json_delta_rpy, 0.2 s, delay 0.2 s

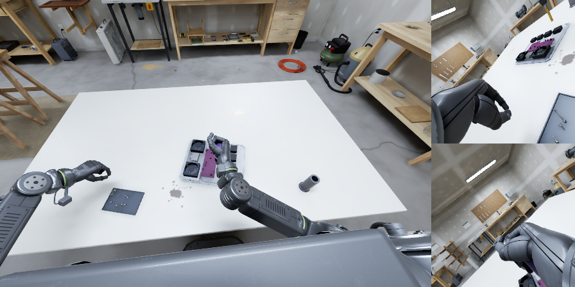R 444 -8 1038, 67 74 -8, 74 -67 4, 0, tips 32 55 85, 17 31 58, 5 29 60, -7 25 59, -18 25 59. L 426 397 880, 15 -11 -98, -78 60 -19, 0, tips 14 -33 102, 15 -46 104, 5 -37 55, -8 -34 50, -17 -34 45. Base. Head -6 54. Camera 125 -6 1452, 58 -6 -81, -10 -99 0

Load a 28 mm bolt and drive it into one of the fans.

{"right": {"position": {"x": -4.2, "y": 24.5, "z": -7.7}, "rotation": {"roll": -0.2, "pitch": -0.2, "yaw": 0.6}}, "left": {"position": {"x": -1.6, "y": 2.0, "z": -12.5}, "thumb": {"thumb_x": 0.5, "thumb_y": -4.1, "thumb_z": -1.8}, "index": {"index_x": 0.5, "index_y": 3.8, "index_z": -2.3}, "middle": {"middle_x": 0.0, "middle_y": -0.5, "middle_z": -1.1}}}
